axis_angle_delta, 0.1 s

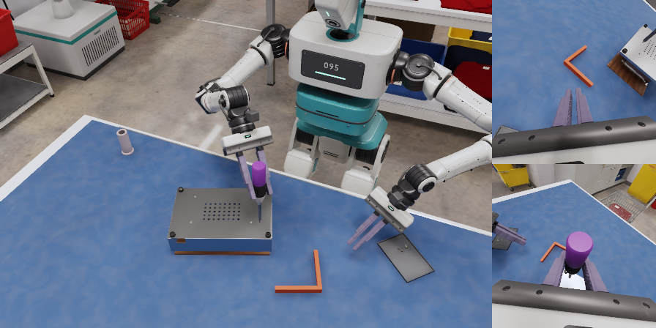R 612 -6 270, 47 53 -71, 75 -66 1, 36. L 520 243 88, 52 -42 -75, -24 -91 35, 10. Base. Camera 1268 360 1111, -61 -38 -70, -49 87 -5

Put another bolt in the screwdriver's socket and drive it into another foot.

right position: 2.5 -4.3 -0.1; rotation: 0.03 -0.01 -1.00 0.5; gripper: 0.0
left position: -1.0 2.1 -0.6; rotation: 0.09 0.55 0.83 17.0
base: 0.0 0.0 0.0
